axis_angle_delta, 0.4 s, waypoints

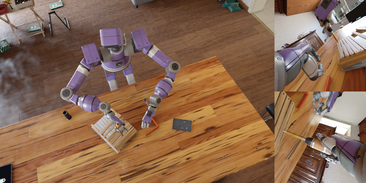R 636 -191 986, 85 -38 -37, 39 92 -4, 0, tips 65 96 79, 21 32 77, 5 28 62, -11 28 55. L 588 11 865, 32 -32 -89, -63 63 -45, 2, tips 18 -34 107, 18 -60 108, 7 -43 74, -10 -40 66. Base. Camera 1222 -160 2397, -52 12 -84, 34 94 -7

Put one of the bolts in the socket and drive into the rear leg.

right position: -3.0 6.7 0.1; rotation: -0.29 0.58 0.76 0.8; thumb: -0.1 -0.1 0.1; index: 0.1 0.0 -0.5; middle: 0.0 0.2 -0.3; ring: 0.0 0.3 -0.4
left position: 0.0 0.0 0.1; rotation: -0.97 -0.17 0.19 0.2; gripper: 0.2; thumb: 0.0 -0.1 0.0; index: 0.0 0.1 0.0; middle: 0.0 0.0 0.0; ring: 0.0 0.0 0.0
